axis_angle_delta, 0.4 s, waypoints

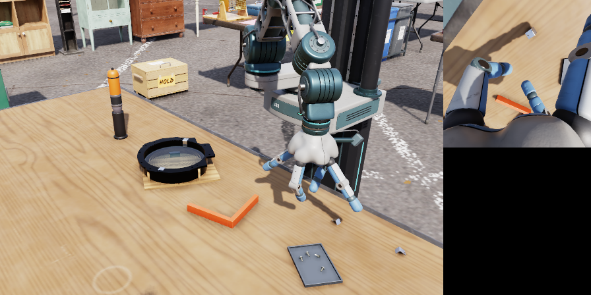R 431 330 834, -1 -1 -100, 99 11 -1, 30, tips 0 -25 157, 124 0 138, 0 25 157, -124 0 138. Base. Camera 1106 818 1354, -57 -69 -45, -77 64 0

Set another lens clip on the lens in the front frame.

position: -0.3 4.1 -1.0; rotation: 0.09 -0.08 0.99 5.8; gripper: 3.0; thumb: 0.0 0.0 0.1; index: 0.0 0.0 0.0; middle: 0.0 0.0 0.1; ring: 0.0 0.0 -0.1
base: 0.0 0.0 0.0
